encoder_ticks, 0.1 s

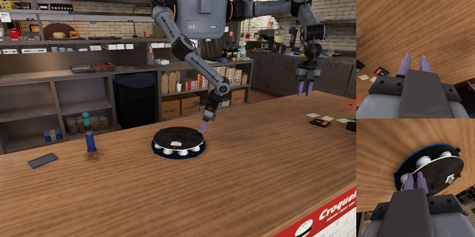R joints 58 -6 -124 62 -73 -28 106, 358 -84 67, 11 -41 -90, 89 -37 28, 13. L joints 99 52 -128 86 -56 7 97, 522 398 297, 6 -3 -100, -46 -89 0, 28. Torso joints 620. Base. Camera 1402 -462 597, -90 21 -38, 23 97 0
2704,1981,641,2751,1214,1728,3254,13,3174,2636,596,3025,1409,2130,3157,28,620,0,0,2048

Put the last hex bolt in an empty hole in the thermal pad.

2704,1981,641,2751,1214,1728,3254,28,3174,2636,596,3025,1409,2130,3157,28,620,0,0,2048
